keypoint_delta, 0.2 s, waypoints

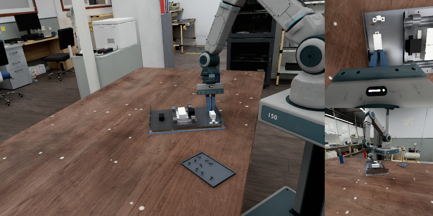R 183 466 1003, -1 95 -31, -100 -2 -2, 6. Base. Camera 497, -3 40 92, 100 7 0

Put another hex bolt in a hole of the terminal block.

R501501502495500499504500499 B500500500
